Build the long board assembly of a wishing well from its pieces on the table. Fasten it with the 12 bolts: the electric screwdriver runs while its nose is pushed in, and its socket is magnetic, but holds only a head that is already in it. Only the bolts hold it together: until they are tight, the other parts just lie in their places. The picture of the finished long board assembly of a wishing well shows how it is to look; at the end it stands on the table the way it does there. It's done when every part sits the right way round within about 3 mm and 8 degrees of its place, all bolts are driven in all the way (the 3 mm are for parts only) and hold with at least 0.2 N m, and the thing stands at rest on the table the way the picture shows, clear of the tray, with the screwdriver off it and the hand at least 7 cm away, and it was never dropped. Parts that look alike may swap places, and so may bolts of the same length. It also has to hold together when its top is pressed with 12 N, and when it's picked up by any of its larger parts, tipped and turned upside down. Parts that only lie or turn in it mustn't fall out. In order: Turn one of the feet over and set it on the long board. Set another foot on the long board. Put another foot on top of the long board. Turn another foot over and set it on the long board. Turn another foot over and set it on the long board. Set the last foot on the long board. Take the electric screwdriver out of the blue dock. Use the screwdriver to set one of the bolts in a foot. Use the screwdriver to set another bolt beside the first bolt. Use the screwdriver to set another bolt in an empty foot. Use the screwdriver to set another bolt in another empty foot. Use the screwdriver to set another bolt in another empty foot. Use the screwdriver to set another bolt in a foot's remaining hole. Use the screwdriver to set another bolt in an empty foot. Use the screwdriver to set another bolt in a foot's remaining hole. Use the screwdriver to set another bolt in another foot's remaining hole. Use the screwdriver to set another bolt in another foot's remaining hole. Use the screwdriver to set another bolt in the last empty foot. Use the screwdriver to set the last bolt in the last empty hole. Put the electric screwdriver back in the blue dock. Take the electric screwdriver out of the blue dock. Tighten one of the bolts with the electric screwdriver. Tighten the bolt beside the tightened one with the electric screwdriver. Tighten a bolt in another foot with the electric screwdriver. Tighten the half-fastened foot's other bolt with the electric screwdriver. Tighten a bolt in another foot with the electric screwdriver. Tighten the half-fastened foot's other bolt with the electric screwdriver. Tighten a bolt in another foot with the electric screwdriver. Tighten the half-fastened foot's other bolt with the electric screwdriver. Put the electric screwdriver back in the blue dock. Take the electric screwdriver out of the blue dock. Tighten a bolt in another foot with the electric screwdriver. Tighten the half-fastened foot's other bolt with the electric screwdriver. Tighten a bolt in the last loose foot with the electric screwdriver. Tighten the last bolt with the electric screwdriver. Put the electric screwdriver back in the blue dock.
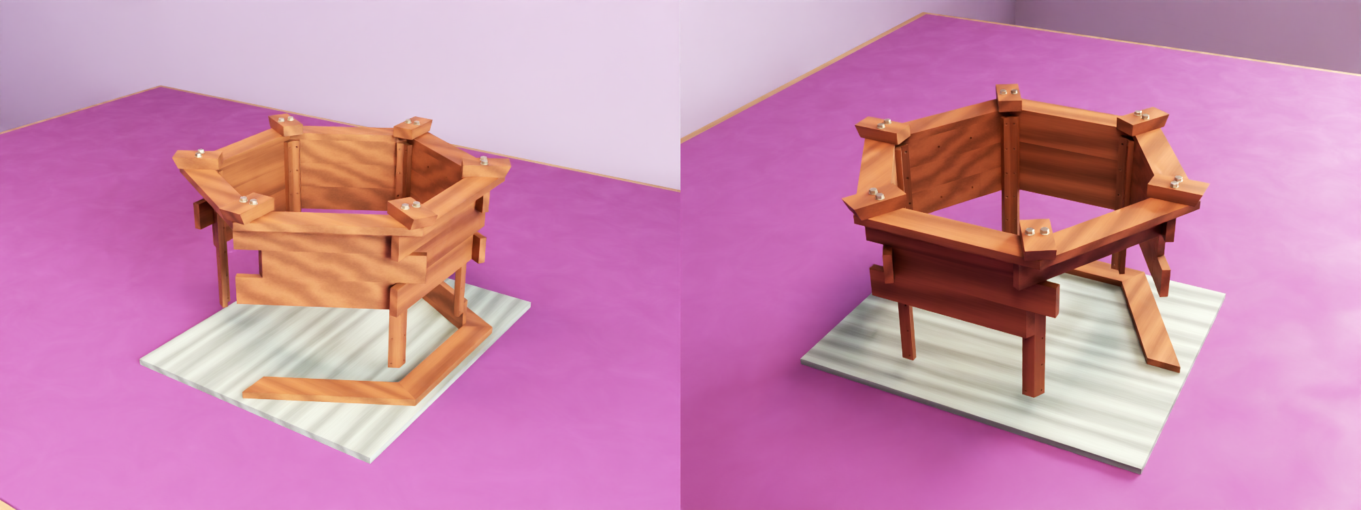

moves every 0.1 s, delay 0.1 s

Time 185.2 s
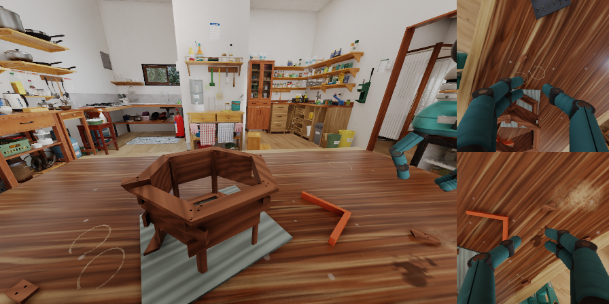C521 R599539318500600500584500446038t500472646i512527647m488527647e625450255 L407507300500600500450500586029t500524646i512477647m488477646e374447233 E495520

R510513500500472500500
R510513500500471500500e500503502
R510513499500471500500
R510513499500472500500
R511512499500472500500
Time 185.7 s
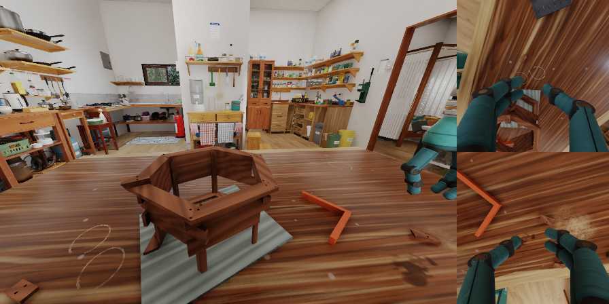C521 R605546318499600500600501497038t500472646i512527647m488527647e626452256 L407507300500600500450500586029t500524646i512477647m488477646e374447233 E495520

R510513499500471500500
R509513500501471500500
R509513500501472500500
R510513500500472499500
R510513500500472499500
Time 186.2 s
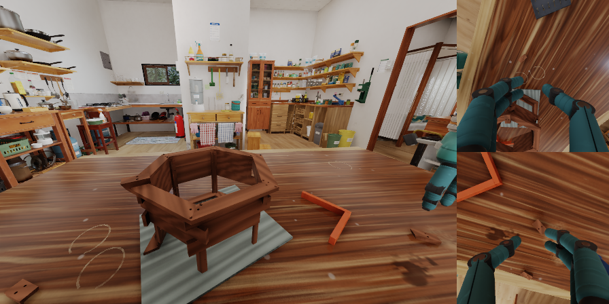C521 R610553318500600500588500548038t500472646i512527647m488527647e627456255 L407507300500600500450500586029t500524646i512477647m488477646e374447233 E495520

R508512500500473500500
R506512499500475500500e498504503
R504512499500478500500
R504510500500482500500
R503512499500487500500 L500502500500500500500
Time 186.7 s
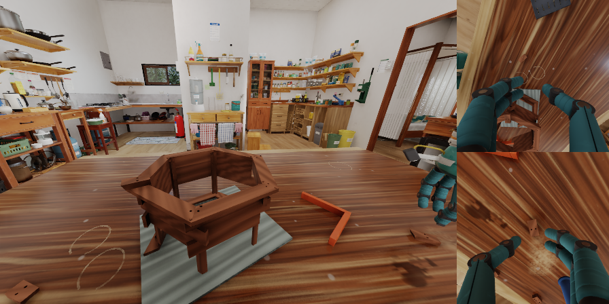C521 R614560318500600500555500583038t500472646i512527647m488527647e627460257 L407507300500600500450500586029t500524646i512477647m488477646e374447233 E495520

R502512500500493500500
R501511500
R500507500
hold
hold
